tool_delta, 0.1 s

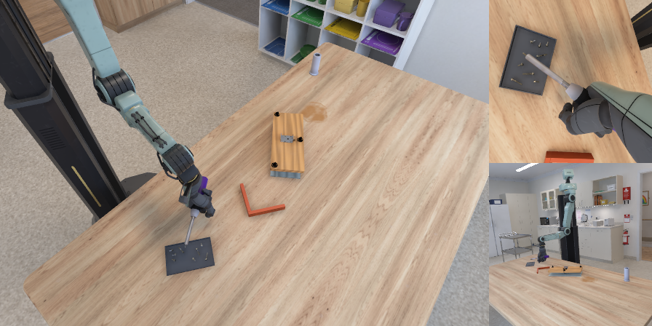R -92 900 528, 75 65 -8, -63 75 19, 0, tips 44 75 124, 27 49 78, 7 48 78, -13 45 71. Base. Camera 945, 0 78 63, 100 0 0

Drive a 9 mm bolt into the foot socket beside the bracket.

R475507496495495483500t500502499i501507492m500508494r500504496
